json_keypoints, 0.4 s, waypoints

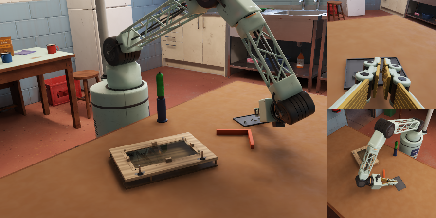R 488 -523 55, 22 89 -40, 97 -24 -1, 6. Base. Camera -254 -1656 574, 26 90 -35, 95 -30 -5
{"arm": {"points": [461.7, -629.9, 102.2, 475.6, -519.7, 54.8, 500.6, -526.0, 54.5]}, "base": [0.0, 0.0, 0.000]}

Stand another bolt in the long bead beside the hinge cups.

{"arm": {"points": [328.7, -666.8, 159.2, 338.9, -574.5, 82.6, 358.1, -580.1, 81.1]}, "base": [0.1, 0.1, 0.000]}
